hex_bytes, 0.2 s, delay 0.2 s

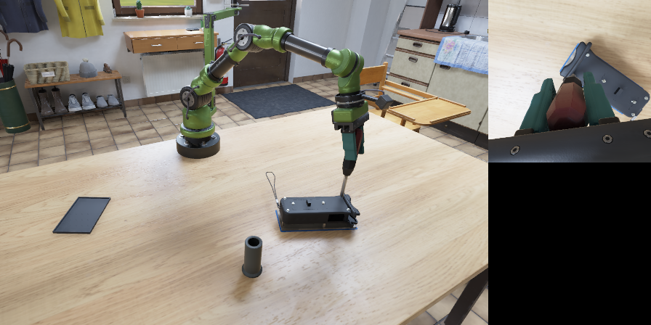R 294 376 688, 22 96 -19, -66 0 -75, 34. Camera 584, 2 52 86, 100 -3 0

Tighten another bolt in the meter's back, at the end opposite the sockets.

7F9800812800800800FEF
